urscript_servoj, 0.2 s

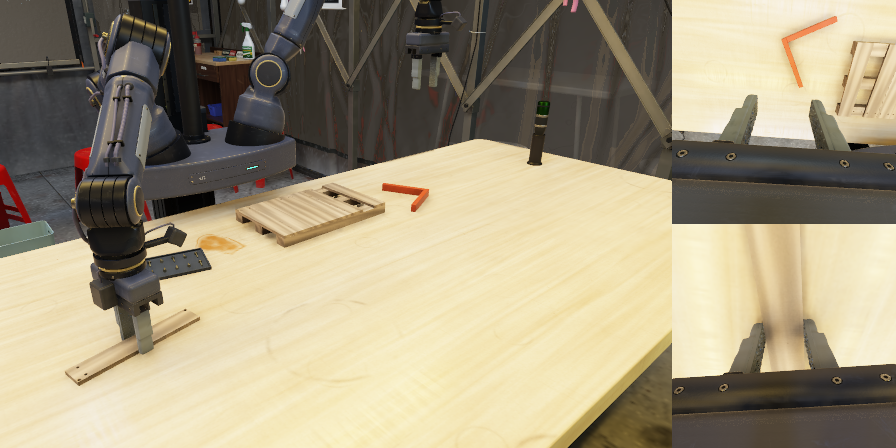R joints 2 69 -45 58 27 55 -135, 592 -392 13, 0 0 -100, 98 21 0, 39. L joints 53 13 34 87 -27 77 -15, 400 450 299, -1 0 -100, 0 -100 0, 53. Torso joints 515. Base. Camera 1278 -554 477, -71 58 -40, 63 78 0
servoj([0.0320, 1.2085, -0.7789, 1.0158, 0.4748, 0.9646, -2.3543]) # right
rq_move(166) # right
servoj([0.9176, 0.2261, 0.5917, 1.5125, -0.4714, 1.3428, -0.2588]) # left
rq_move(133) # left
set_torso([0.515])
set_base([0.000, 0.000, 0.0000])

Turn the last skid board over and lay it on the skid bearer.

servoj([0.0312, 1.2111, -0.7790, 1.0140, 0.4746, 0.9653, -2.3518]) # right
rq_move(186) # right
